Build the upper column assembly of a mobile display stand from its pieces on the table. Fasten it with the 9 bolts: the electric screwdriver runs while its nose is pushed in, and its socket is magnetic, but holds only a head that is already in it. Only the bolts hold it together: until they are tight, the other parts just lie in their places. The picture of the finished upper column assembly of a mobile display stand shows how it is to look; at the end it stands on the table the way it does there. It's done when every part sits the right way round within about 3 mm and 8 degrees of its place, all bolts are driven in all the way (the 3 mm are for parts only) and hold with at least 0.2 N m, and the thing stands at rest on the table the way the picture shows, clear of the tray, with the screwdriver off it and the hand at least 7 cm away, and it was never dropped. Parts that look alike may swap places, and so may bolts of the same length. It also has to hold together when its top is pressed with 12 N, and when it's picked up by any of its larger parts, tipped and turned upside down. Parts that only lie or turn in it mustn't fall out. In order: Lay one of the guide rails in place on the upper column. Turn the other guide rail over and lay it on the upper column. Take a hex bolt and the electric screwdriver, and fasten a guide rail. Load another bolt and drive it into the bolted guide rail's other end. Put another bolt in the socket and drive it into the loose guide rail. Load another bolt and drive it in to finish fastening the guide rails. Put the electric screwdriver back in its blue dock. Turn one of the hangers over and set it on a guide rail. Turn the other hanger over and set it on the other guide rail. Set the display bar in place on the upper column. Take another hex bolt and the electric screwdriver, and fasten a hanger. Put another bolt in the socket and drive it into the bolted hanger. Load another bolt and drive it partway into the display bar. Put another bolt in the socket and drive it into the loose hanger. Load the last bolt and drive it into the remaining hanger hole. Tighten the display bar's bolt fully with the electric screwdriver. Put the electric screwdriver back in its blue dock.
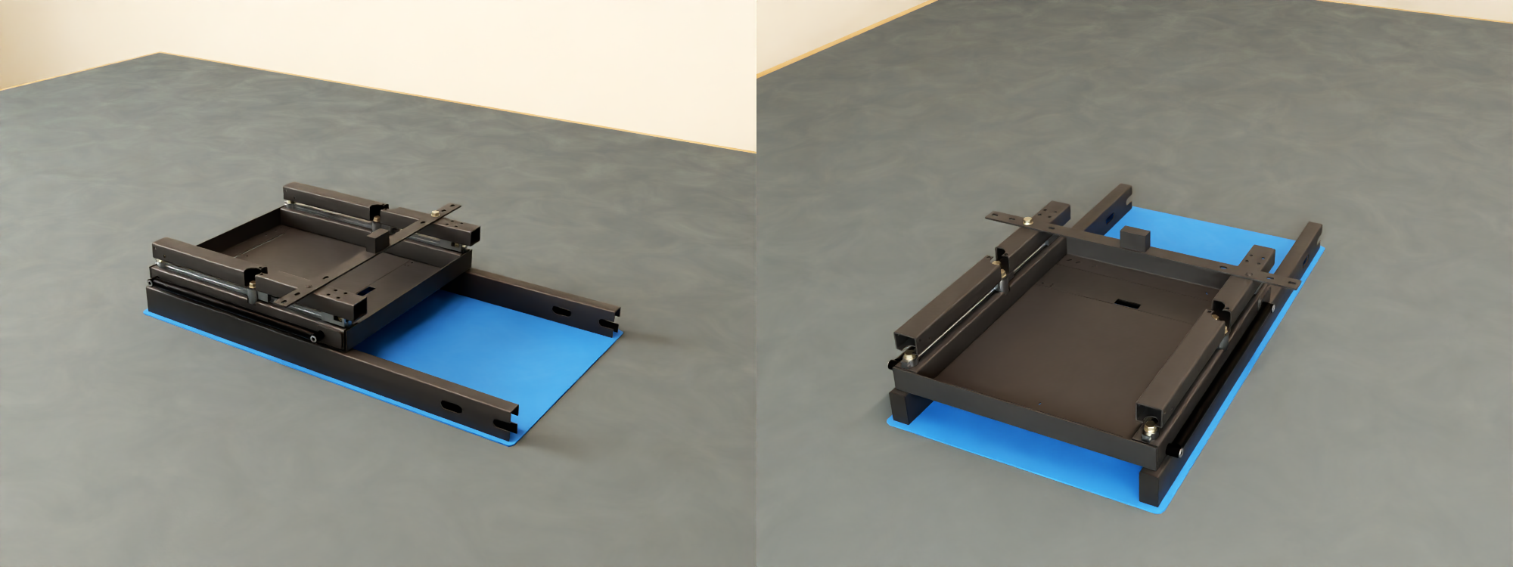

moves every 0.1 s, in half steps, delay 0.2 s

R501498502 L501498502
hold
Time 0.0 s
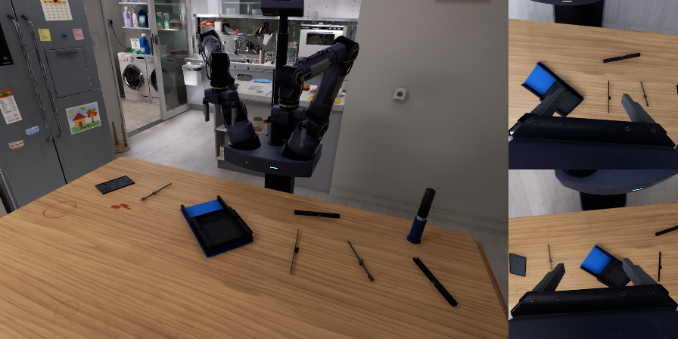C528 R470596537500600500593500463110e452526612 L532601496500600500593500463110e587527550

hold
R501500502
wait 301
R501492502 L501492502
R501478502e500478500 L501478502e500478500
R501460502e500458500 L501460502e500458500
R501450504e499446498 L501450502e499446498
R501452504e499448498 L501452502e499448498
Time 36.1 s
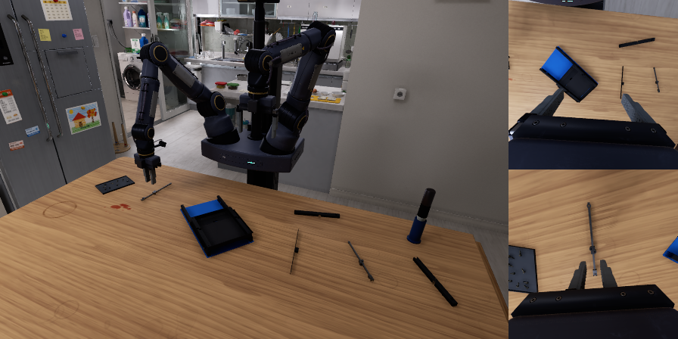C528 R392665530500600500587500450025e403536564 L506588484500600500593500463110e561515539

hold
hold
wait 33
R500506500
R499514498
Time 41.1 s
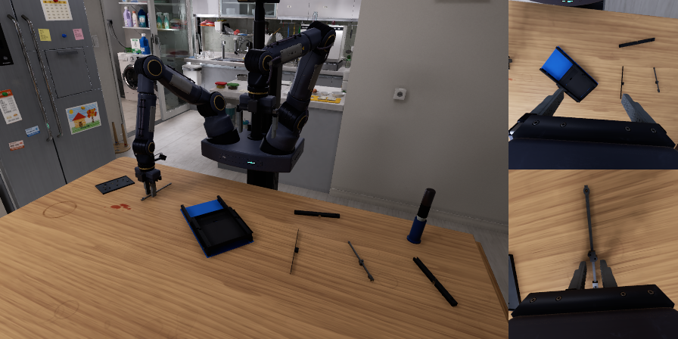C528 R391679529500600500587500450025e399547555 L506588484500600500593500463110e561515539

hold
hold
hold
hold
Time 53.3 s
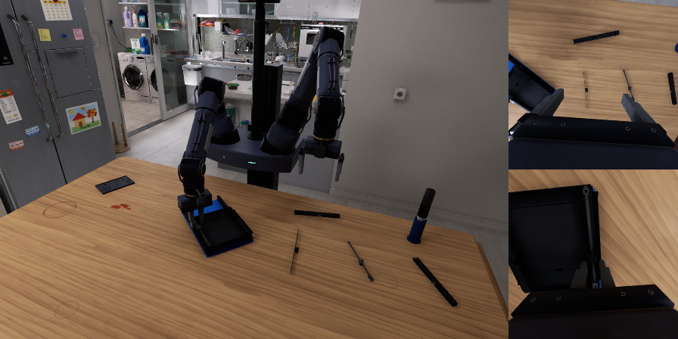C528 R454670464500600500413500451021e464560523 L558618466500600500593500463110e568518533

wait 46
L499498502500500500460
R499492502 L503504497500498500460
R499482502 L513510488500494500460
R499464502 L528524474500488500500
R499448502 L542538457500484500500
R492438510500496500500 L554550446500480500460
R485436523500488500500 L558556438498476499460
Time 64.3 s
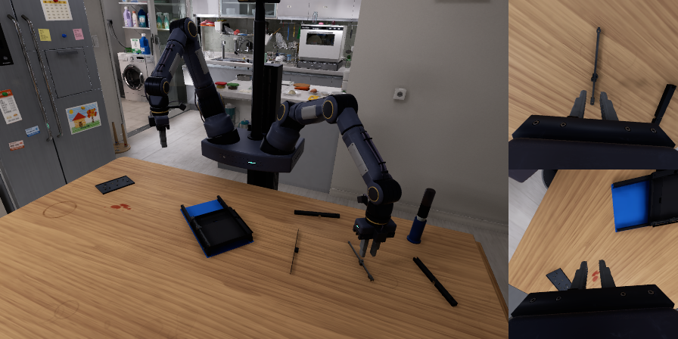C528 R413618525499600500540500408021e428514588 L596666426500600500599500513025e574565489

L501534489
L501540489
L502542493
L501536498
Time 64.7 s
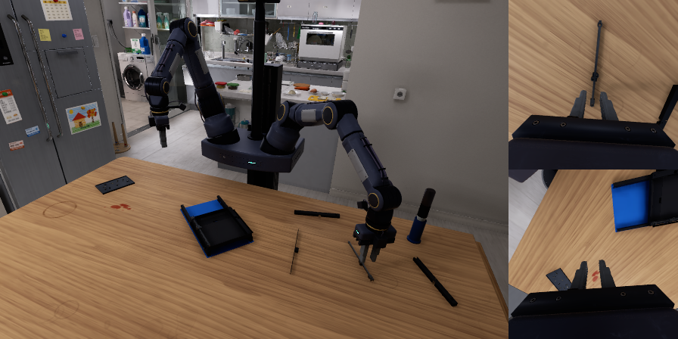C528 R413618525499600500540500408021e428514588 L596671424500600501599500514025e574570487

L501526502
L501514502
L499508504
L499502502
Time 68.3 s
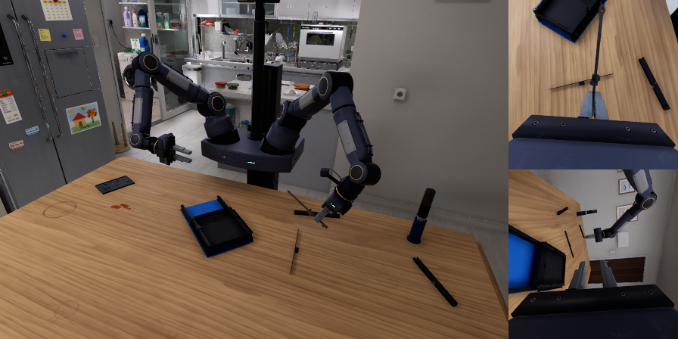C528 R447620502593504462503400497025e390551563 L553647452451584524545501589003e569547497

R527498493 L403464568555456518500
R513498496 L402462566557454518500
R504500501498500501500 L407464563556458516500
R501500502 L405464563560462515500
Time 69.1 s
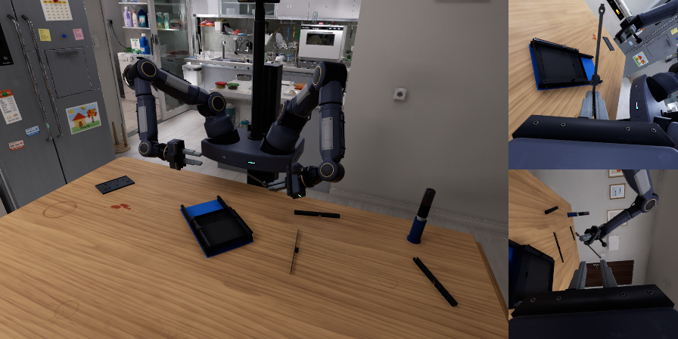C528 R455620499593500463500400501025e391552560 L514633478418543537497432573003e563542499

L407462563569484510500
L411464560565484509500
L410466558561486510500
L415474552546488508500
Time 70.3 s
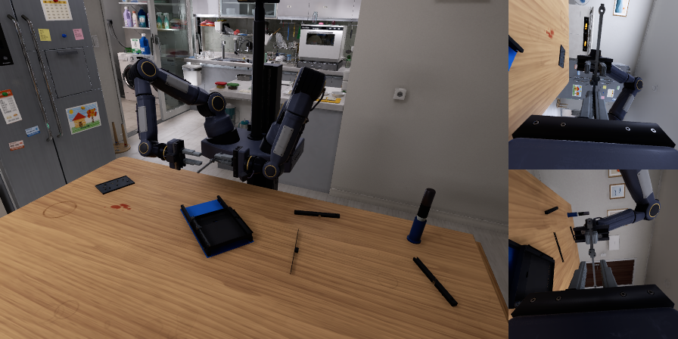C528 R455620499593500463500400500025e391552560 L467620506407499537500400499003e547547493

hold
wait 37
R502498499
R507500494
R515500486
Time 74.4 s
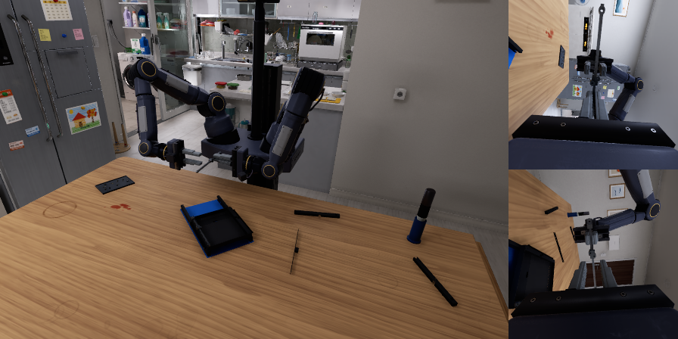C528 R455620499593500463500400500025e391552560 L466620506407500537500400499003e547547493

R525502477502500499500
R530502475
R533502478e514504475
R529500486500502500500
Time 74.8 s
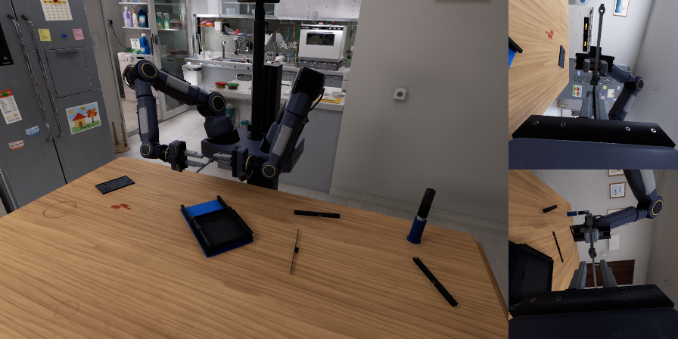C528 R458620496593500463500400500025e392553558 L466620506407500537500400499003e547547493

R521498492
R512498497
hold
R502498501
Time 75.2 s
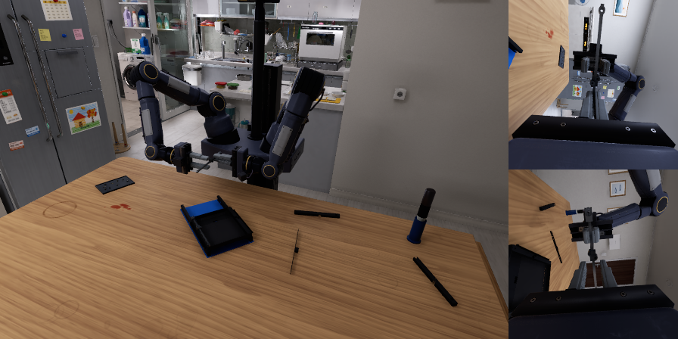C528 R463620492593500462500400500025e394554554 L466620506407500537500400499003e547547493

R502498501501500502475
hold
R501498502500500500500
hold
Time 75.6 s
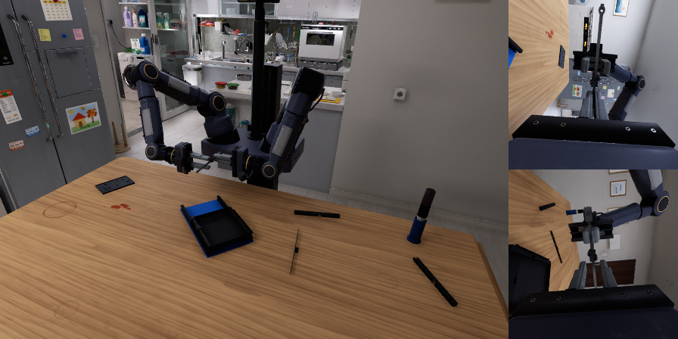C528 R464620492593501462500400499025e394554554 L466620506407500537500400499003e547547493

hold
hold
hold
hold
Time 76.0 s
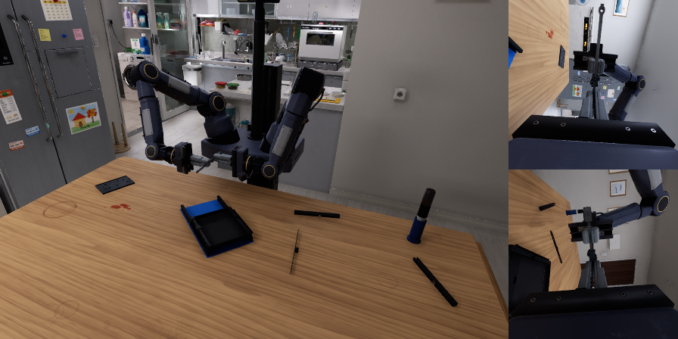C528 R463620492593500462500400499003e394554554 L466620506407500537500400499003e547547493

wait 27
L502498501498500501522
hold
hold
L501498502500500500500
hold
hold
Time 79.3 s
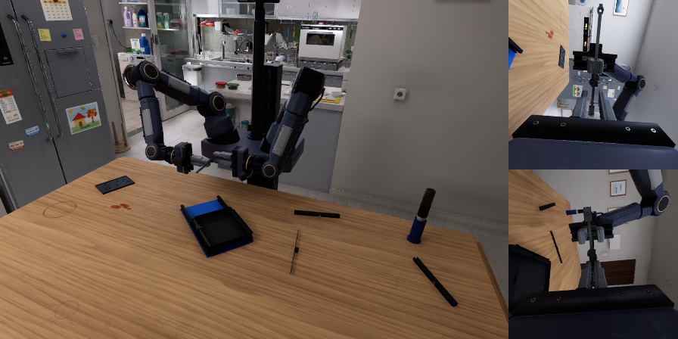C528 R463620492593500462500400499003e394554554 L467620506407500537500400500025e547546493

L502500501
L513500496
L528500490
L550498480496502499500
R502500501501500502500 L567498473489502499500
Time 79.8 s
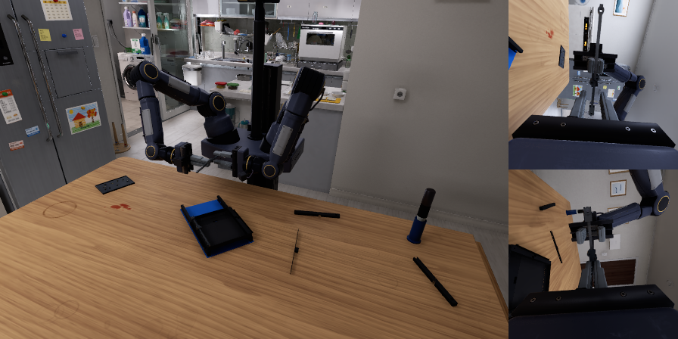C528 R463620492593500462500400499003e394554554 L468620505407500537500400500025e548546493

R510508497499498513500 L579500470472506495500
R521520494497494526500 L581502469454510490500
R538534486494490545500 L580500468436516486500
R552548479493486564500 L580502468423520484500
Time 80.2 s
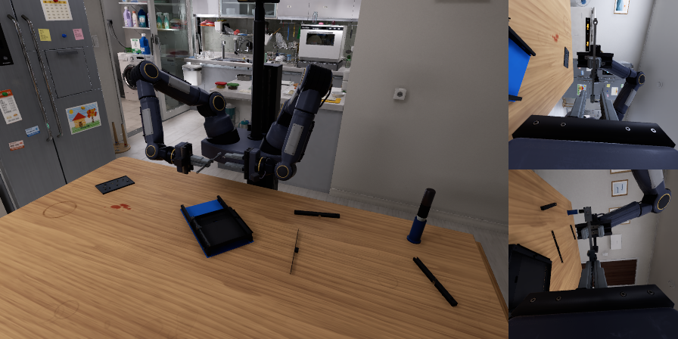C528 R464621492593503463503400499003e395553554 L480620500408505538499400509025e554543496

R560554475492484577500 L578502468419522485500
R560560475491484581500 L580500466419524485500
R557560474491480581500 L580498466422530482500
R555558473495474580500 L580498466426538481500
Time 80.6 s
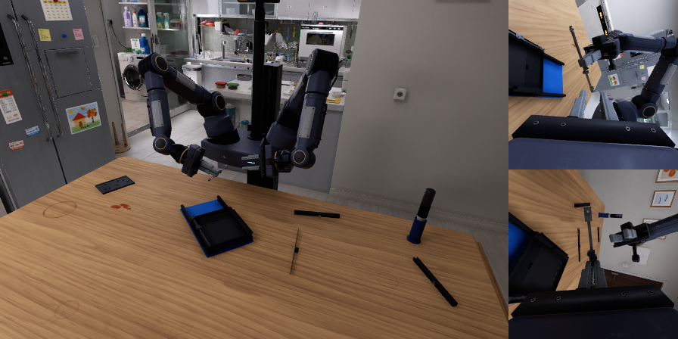C528 R474630488587539470543410506003e408544549 L496621493415534539493418557025e560532507

R553554473501468581500e700470459 L582498465430546478500
R551554475507464579500 L586498466433550477500
R550552478511462576500 L584494466437552476500
R546552479511462572500 L583494463437556476500
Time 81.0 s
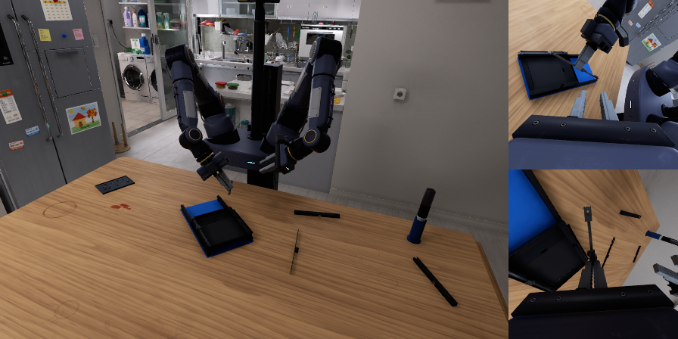C528 R487644481552584484585452523003e450535540 L515621484433567532509465593025e564523521

R537554484509468562500 L584496465445560474500
R524556489507476548500 L587496468453562472500
R513560496506484529500 L589492467457568466500
R504556501504492513500e538552486 L587490468463570464500
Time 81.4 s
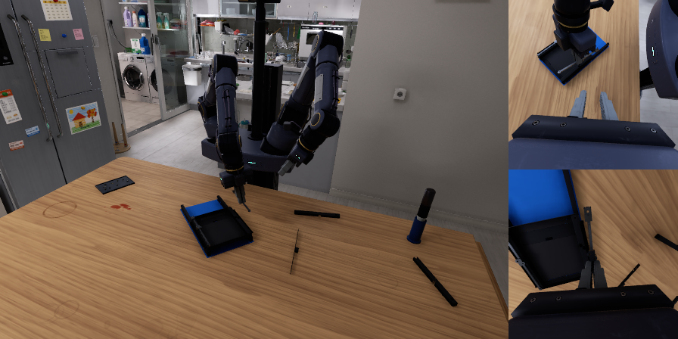C528 R496655477510600498590492544003e483548537 L533620476458588521545500590025e565520527

R499542502 L579492470468568465500
R499528502 L574494469470562467500
R499512502 L556494476477546475500
L535494484485532481500
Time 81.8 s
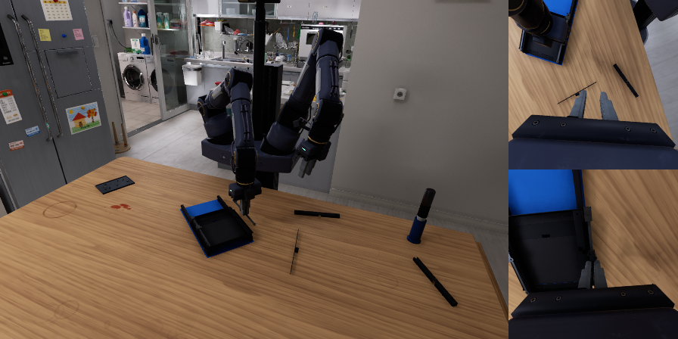C528 R497665476500600501587500548003e488555535 L549619470485598511579505561025e566519530

R499498502 L517494493491518490500
L504496501497506497500
hold
hold
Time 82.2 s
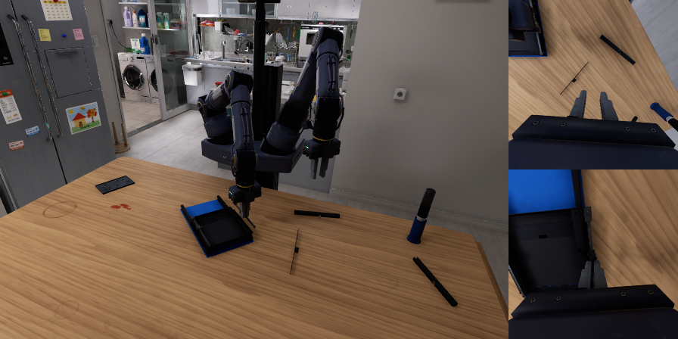C528 R497667476500600500588500548003e488556534 L558618465500600500592500538025e567518533

hold
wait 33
R496498501
R494500500
R489502497498500501500
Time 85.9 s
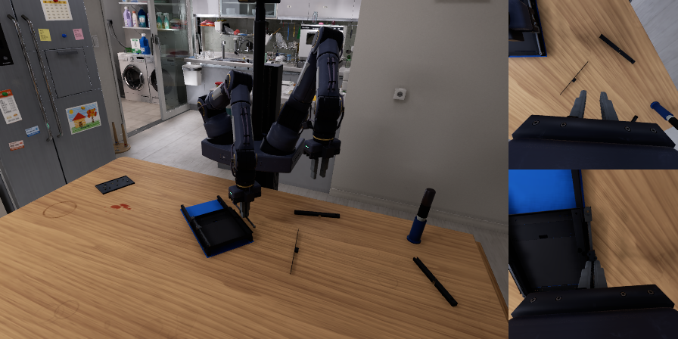C528 R497667476500600501588500548003e488556534 L558618466500600500592500539025e567518533

R484506494
R480506495
R482508495
R487506497
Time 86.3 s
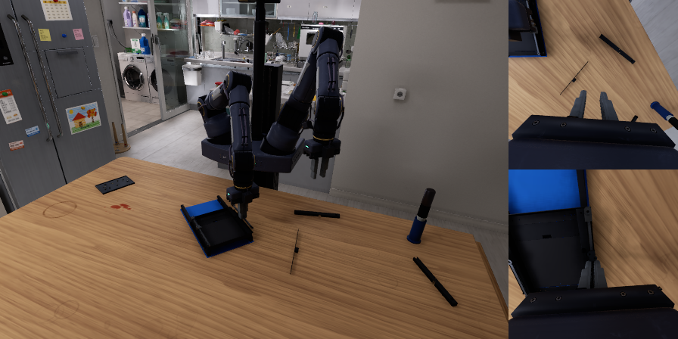C528 R495668475500600500588500548003e487556533 L558618466500600500592500539025e567518533

R493506498
hold
hold
hold
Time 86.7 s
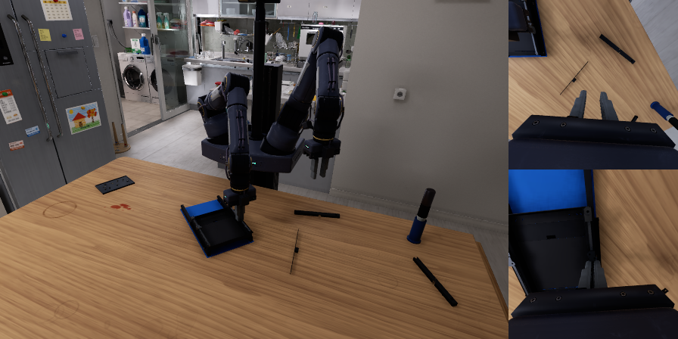C528 R492669474500600500588500548003e486558532 L558618466500600500592500539025e567518533

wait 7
R499500502
R499502502
R499502502
R499502502
R499502502
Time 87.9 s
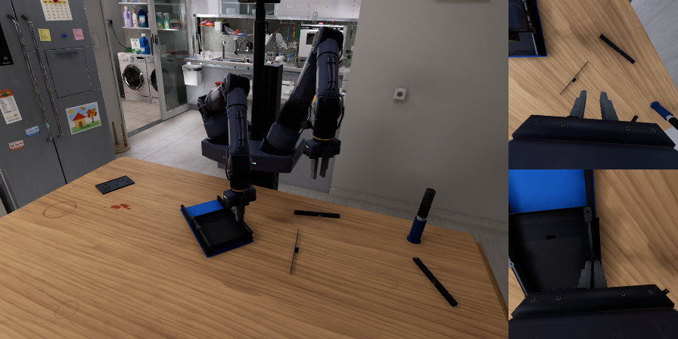C528 R492670474500600500588500548003e486558531 L558618466500600500592500539025e567518533

R499504502
hold
R499498502
hold
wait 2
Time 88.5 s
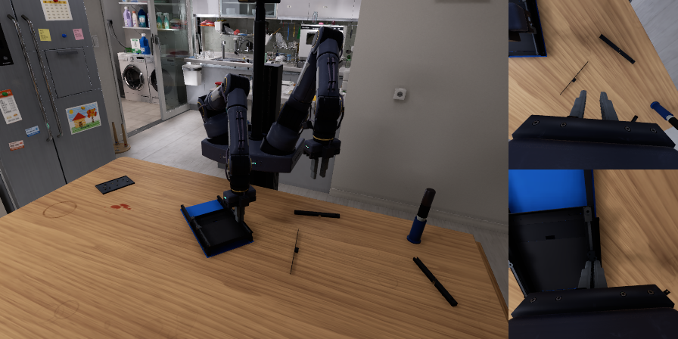C528 R492670474500600500588500548003e486558531 L558618466500600500592500539025e567518533

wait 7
R499498502500500500518
hold
hold
hold
hold
hold
hold
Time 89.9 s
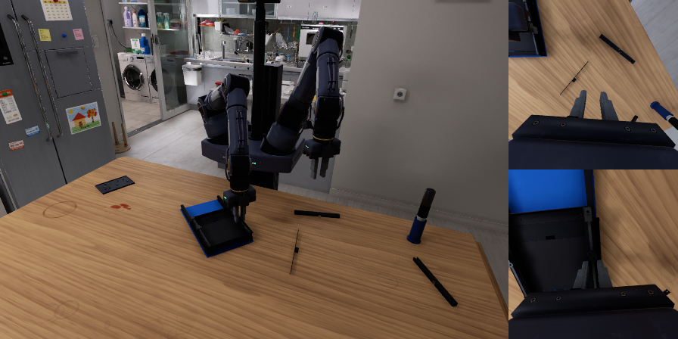C528 R492670474500600500588500548021e486558531 L558618466500600500592500539025e567518533

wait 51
L501498502500500500535
R501488502 L515500502500504500500
R501474502 L534500501500508500500
R499452502 L560500500500514500500
R493438504500502500488 L584500498500520500500
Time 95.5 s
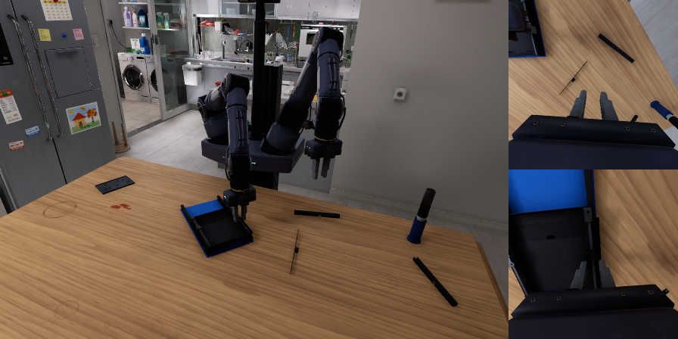C528 R492668474500600500588500548021e486557532 L561618465500600501593500536039e567518533

R480440512500508500500 L603502499500524500500
R464454520500516500500 L608502499500524500500
R441472533500528500500 L610504499500526500500
R424486542500536500500 L610504499498526499500
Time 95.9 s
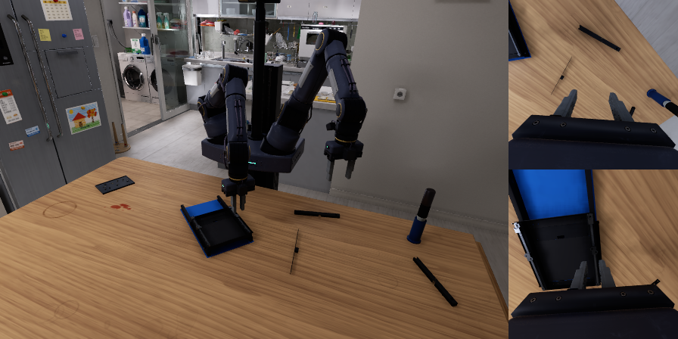C528 R490658475500600500589500545015e484551535 L578619465500600501597500524060e570519532

R416496548500540500500 L610506499498526499500
R412500549500542500500e475472513 L611508496499526498500
R408502548500542500500 L610508494499526498500
R407500546500542500500 L609506495500526500500
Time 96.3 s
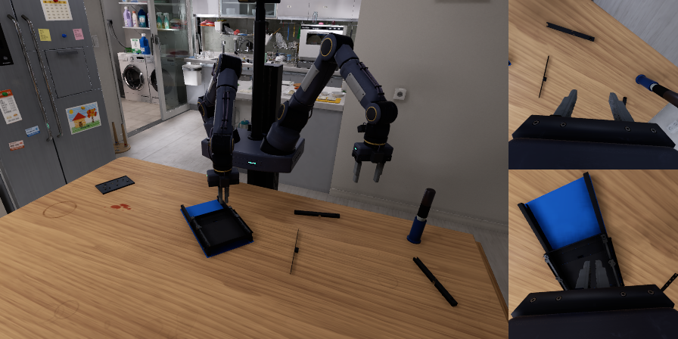C528 R475656483500600499598500521009e478542539 L601620464500600500600500505060e574522529

R407500546500542500500 L609502497500526500500
R405500547500544500500 L613502498499526498500
R405500547500542500500 L612502498498526499500
R407500546500542500500e463490502 L607504497498526499500
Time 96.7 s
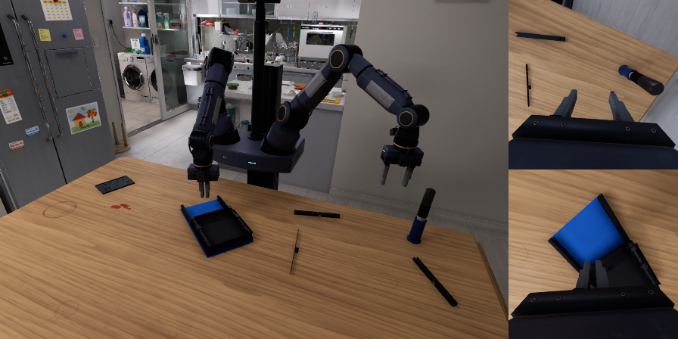C528 R453656493500600499599500486009e468536541 L627622462499600501599501484060e583532520

R407502548501542502500 L603504499499524498500
R407504548501542502500 L595502499499522498500
R409504548500542500500 L573500501500516500500
R409504548500542500500 L548500501500512500500
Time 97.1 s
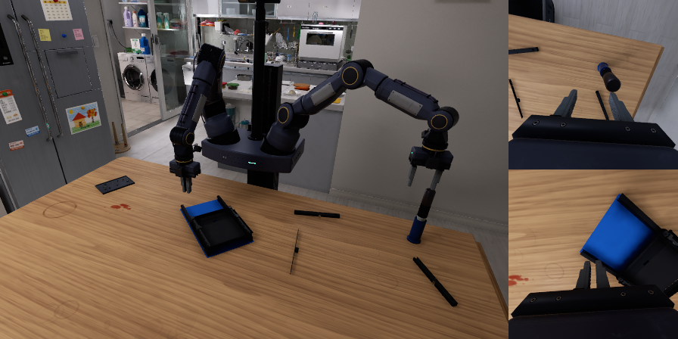C528 R434657503500600499590500457009e460534541 L649623461500600500595500468060e594545515

R409502548500542500500 L523498500
R408502550500544500500
R408502550500542500500
R407502548500542500500e453508496
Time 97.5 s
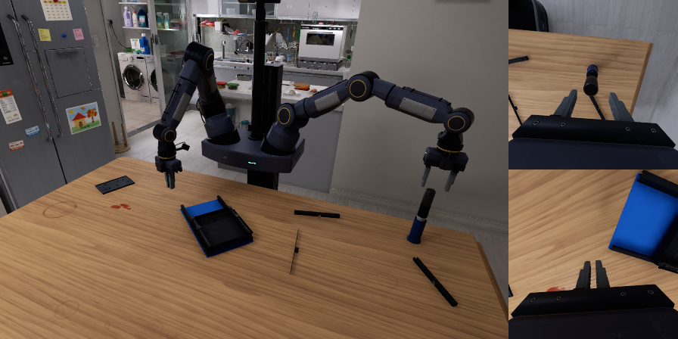C528 R415658512500600499573500432009e448534542 L656623461499600501593501462060e598551513

R407500546500542500500
R405500547500542500500
R406500549500542500500
R404500549500542500500 L499498502
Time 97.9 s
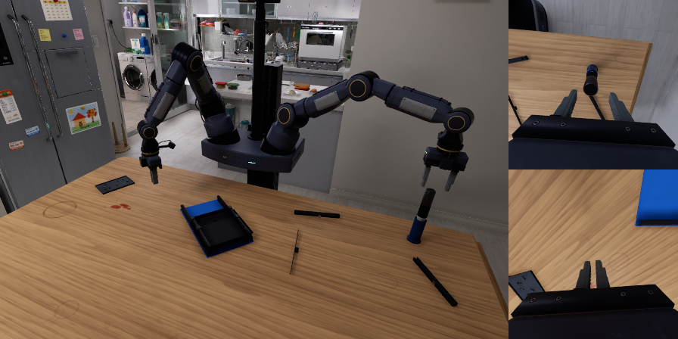C528 R399658521500600499552500415009e440535541 L656623461500600501593501463060e598551513

R404502549500542500500
R409502546500542500500
R406502551500544500500e449530497
R409504548500542500500
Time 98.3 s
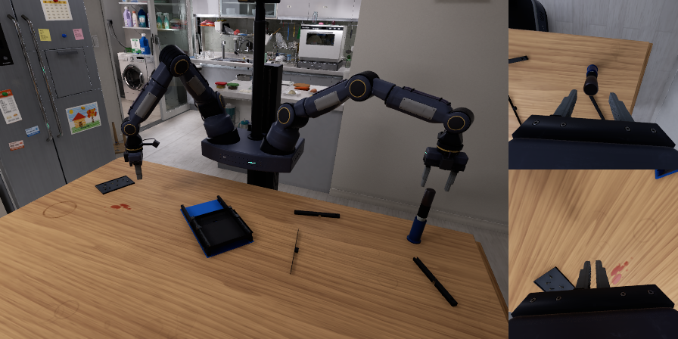C528 R379658530500600500524500403009e428538542 L656623461500600501593501463060e598551513

R410504550501542502500
R408504550501542502500
R406502551500542500500
R408502550500542500500
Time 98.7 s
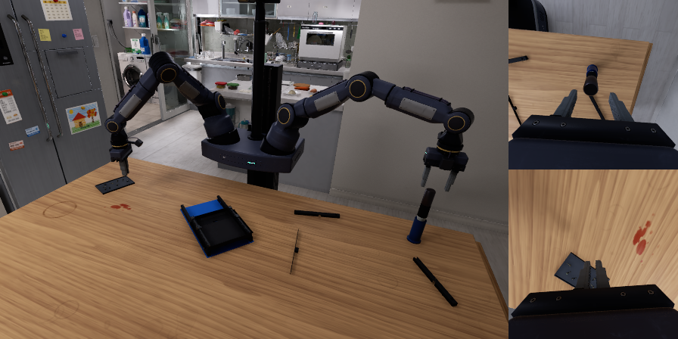C528 R360659540500600500493500400009e417544542 L656623461500600501593501463060e598551513

R412508549500540500500
R424514540498534501500e450548507
R445524527498524501500
R469530517501514502500
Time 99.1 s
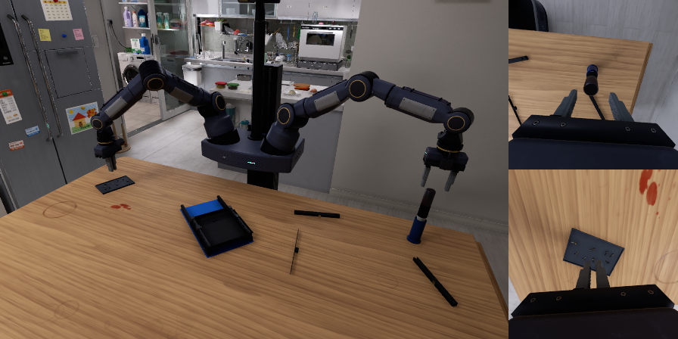C528 R342660550501600500465500406009e404552545 L656623461500600501593501463060e598551513

R486530508
R495524504
R499512502498500501500
R501504502
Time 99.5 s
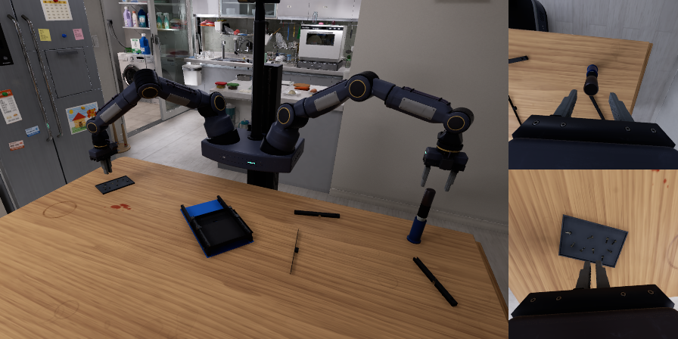C528 R336666552500600500457500410009e398560545 L656623461500600501593501463060e598551513

hold
hold
hold
hold
hold
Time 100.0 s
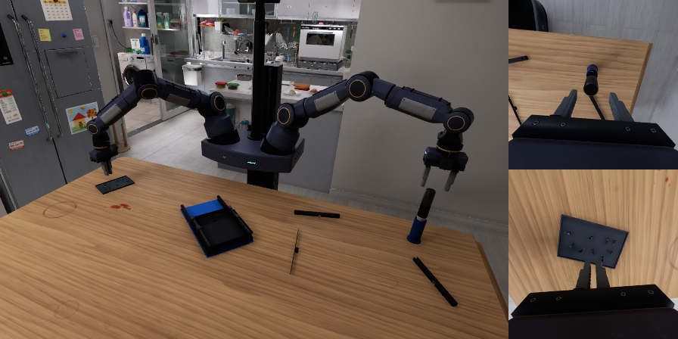C528 R336667552500600500457500410009e397561545 L656623461500600501593500463060e598551513

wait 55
R501502502
R501508502
R501516502
R502526499
R504534499
R502536499
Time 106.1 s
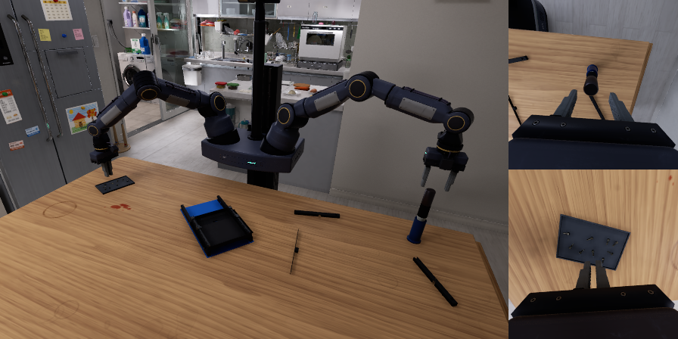C528 R336670552500600500457500410009e397563545 L656623461500600501593500463060e598551513

R501534502
R501528502
R501520502500500500500
R499510502
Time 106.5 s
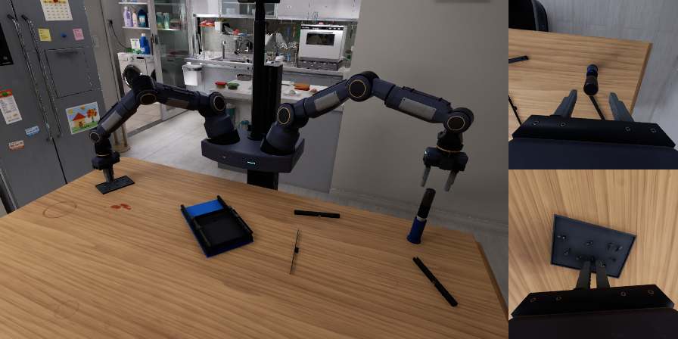C528 R336677552500600500457500410009e395566545 L656623461500600501593500463060e598551513

R499504502
R501502502
hold
hold
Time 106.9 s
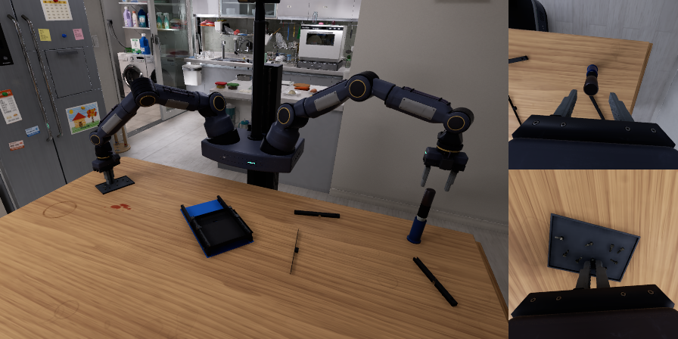C528 R336679552500600500457500410009e394568545 L656623461500600501593500463060e598551513

R501498502500500500491
hold
hold
hold
R498500501
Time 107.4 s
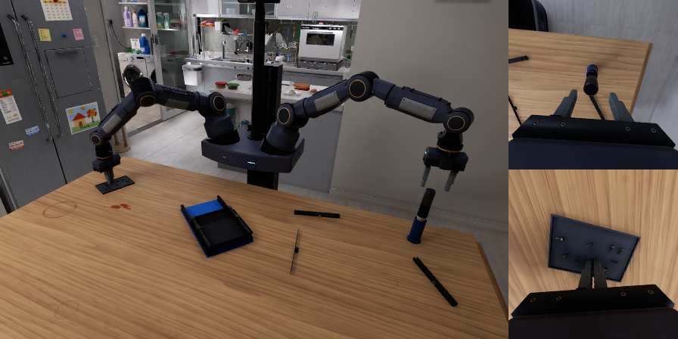C528 R336679552500600500457500410002e394568545 L656623461500600501593500463060e598551513

hold
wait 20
R501496502500500500509
R501486504
R502472501499500498500
